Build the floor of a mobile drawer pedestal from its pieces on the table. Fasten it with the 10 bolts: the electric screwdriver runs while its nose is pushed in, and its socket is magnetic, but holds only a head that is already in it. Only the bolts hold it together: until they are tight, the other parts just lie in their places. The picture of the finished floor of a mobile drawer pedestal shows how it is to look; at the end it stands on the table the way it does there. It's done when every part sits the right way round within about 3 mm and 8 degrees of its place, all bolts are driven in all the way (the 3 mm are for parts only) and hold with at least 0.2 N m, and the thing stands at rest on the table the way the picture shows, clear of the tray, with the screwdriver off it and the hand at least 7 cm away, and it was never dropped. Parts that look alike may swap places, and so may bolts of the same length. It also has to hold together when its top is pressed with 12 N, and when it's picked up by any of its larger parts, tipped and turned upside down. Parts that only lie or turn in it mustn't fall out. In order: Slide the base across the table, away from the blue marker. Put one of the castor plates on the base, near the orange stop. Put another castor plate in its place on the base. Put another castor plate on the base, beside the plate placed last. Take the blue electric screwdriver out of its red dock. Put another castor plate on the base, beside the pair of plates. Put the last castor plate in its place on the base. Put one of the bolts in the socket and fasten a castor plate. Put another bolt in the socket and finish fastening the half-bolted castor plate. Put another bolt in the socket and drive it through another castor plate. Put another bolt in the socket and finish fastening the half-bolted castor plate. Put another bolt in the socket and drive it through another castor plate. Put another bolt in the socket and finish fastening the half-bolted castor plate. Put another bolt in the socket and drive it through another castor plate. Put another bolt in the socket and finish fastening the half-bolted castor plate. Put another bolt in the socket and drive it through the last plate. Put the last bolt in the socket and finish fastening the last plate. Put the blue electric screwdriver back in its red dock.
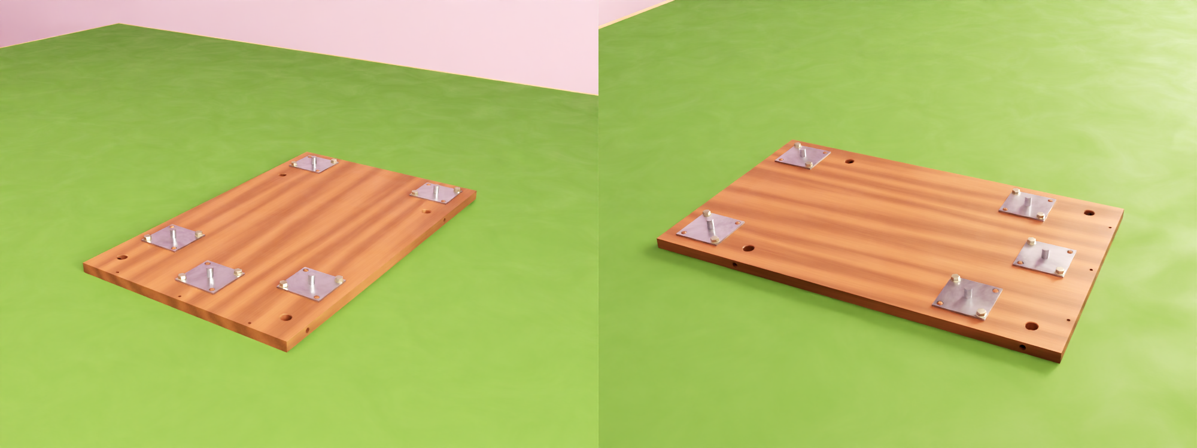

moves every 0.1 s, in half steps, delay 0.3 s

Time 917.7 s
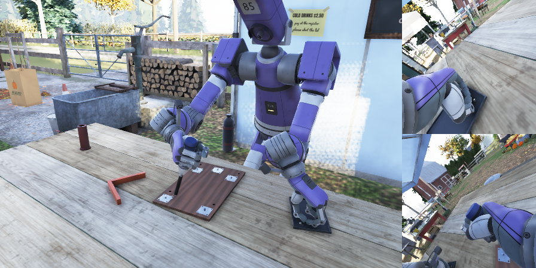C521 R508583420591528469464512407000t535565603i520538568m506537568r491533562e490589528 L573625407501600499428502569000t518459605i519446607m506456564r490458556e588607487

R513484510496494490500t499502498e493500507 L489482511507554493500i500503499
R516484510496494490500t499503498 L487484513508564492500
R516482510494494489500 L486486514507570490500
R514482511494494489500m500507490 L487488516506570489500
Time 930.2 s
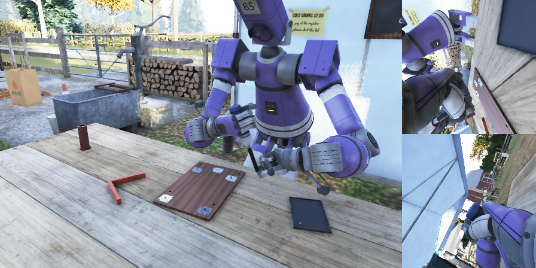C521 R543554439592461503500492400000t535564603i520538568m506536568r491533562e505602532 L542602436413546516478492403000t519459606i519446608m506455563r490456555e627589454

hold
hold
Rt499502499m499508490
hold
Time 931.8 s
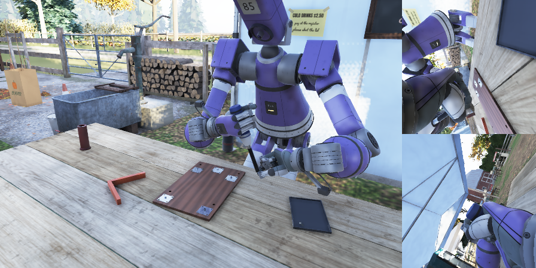C521 R543554439592461503500492400000t535564603i520538568m505536568r490533562e505601532 L543602436413546516478491403000t518459606i519446608m506455563r490456555e627589454

L508516500m500501502r500501502
Rt499503498 L508516500m500500502
L510514499
Rt500501499 L513510499r500500501
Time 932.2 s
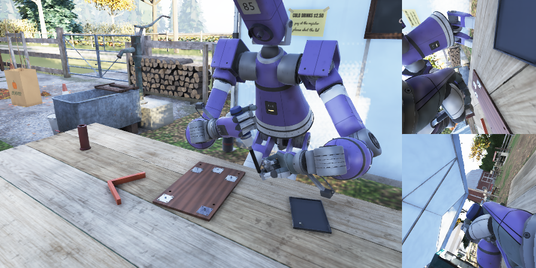C521 R543555439591460503500493400000t535564602i520538568m506537568r491533562e506602532 L545604436412546516478491403000t517459606i519446608m506456565r490458558e629589455

Rr499511492 L517506497m500500501
L520502497
Rt499502499m500508491 L514500497r500500501
Lm500500501
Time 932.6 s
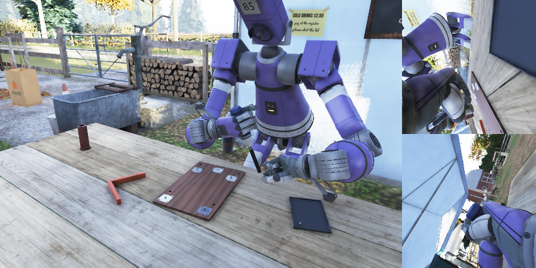C521 R543555439591459503500493400000t535564602i520538568m506537568r491533562e506602532 L547607435413546516478491403000t517459606i519446608m506456567r490458559e630590456

hold
Rt499503499
Rm499507490 Lt501499500
hold
Rt499502499
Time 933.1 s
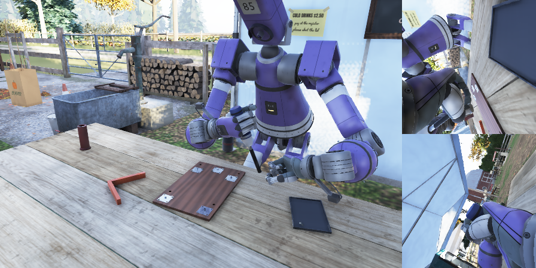C521 R543555439591459503500493400000t535564602i520538568m506537568r491533562e506602532 L549607435413546516478491403000t517459606i519446608m506456568r490458560e632589456

hold
hold
Rt499502498m500507490r498510491
hold
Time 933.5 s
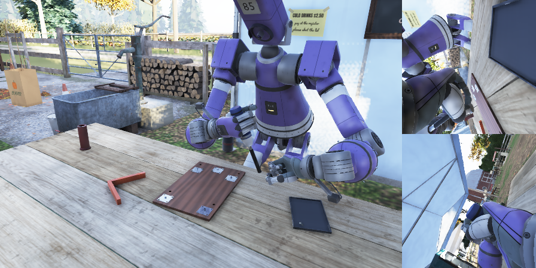C521 R543555439591459503500493400000t535564603i520538568m505537568r491533562e506602532 L549607435413546516478491403000t517459606i520446608m506456568r490458560e632589456

Rt499503498
Rt499503498
hold
Rt499503498m501507490
Rr500511492 Lt501497499
Rt499504498 L499500501i500504498
L494500503m500500499r500500499
L486500506
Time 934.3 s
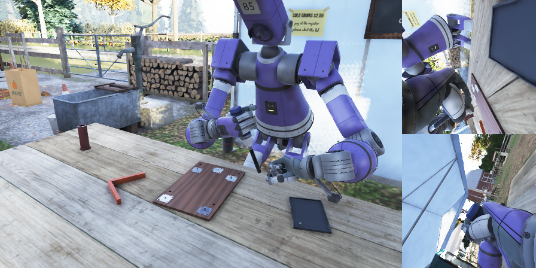C521 R543555439591459503500493400000t535564602i520538568m505536568r490533562e506602532 L549607435413546516478491403000t517459606i520446608m506456568r490458560e632589456

Rt499502499 L482498504t501496498
Rt499501499 L484498504i501504497m500500499
L489500503t501495497i501505496m500500498r500499499
Lt500494497i501506496r500499498
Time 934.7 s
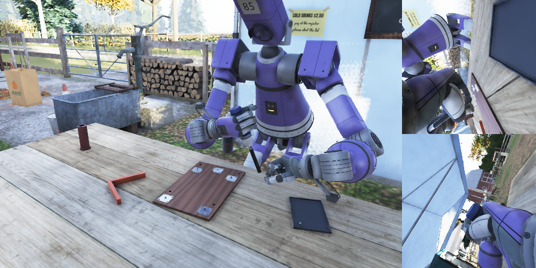C521 R543555439591459503500493400000t535565602i520538568m506536568r491533562e506602532 L549607435413546516478491403000t518459606i519447608m506456567r490458560e631590456

Lm500499498
Lm500499498r500499498
Rm500507490 Lt501494497
Rt499503499 Lr500500498
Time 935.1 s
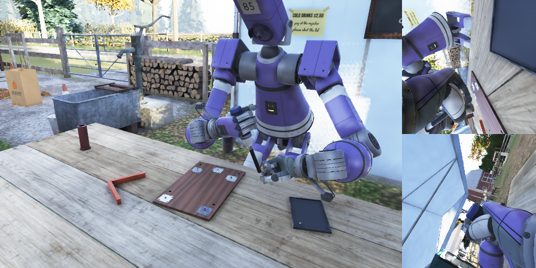C521 R543555439591459503500493400000t535564602i520538568m506536568r491533562e506602532 L545607436413546516478491403000t518459606i519447608m506456565r490458559e629590456

Rr499511492 Lm500500499r500500499
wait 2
Rt499502499
hold
Rt500501499
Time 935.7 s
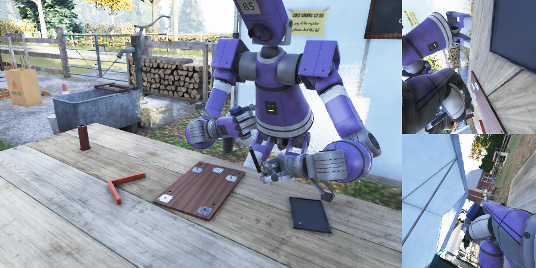C521 R543555439591459503500493400000t535564603i520538568m505536568r491533562e506602532 L545607436413546516478491403000t518459606i519446608m506455563r490457556e629590456

Rm499507490
hold
Rt499502499
Rt499503498
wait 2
Rm500507490
Rt498503498
Rt498504498 L500496500
L499492499
Rt499503498m501507490 L499488496
Rt500501499 L499490496
L500490497
Rr498510491 L500494500
L500496503
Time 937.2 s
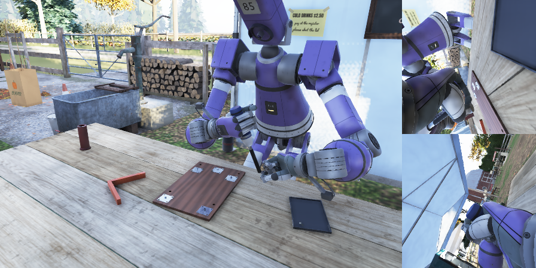C521 R543555439591459503500493400000t534564602i520538568m505536568r491533562e506602532 L545606436413546516478491403000t518459606i519446608m506455563r490457556e629590456

L499496504
Rt499502499
Rt499503499 L499496501
Rr499511492
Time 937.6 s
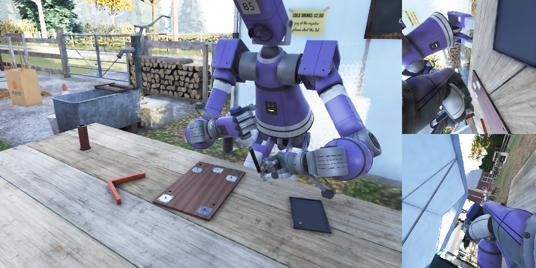C521 R543555439591459503500493400000t535564602i520538568m506536568r490533562e506602532 L545604435413546516478491403000t518459606i519446608m506455563r490457556e629589455

L500496503
L499496504
Rt499504498m500508490r500511492
L500496503
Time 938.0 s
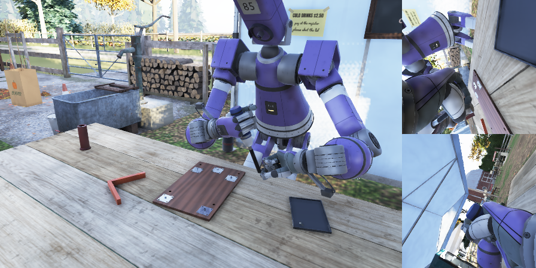C521 R543555439591459503500493400000t535564603i520538568m506536568r490533562e506602532 L545604436413546516478491403000t518459606i519446608m506455563r490457556e629589455

Rt499504497 L500498500
Rt499502498
hold
Rt499501499 L500500500t500494497
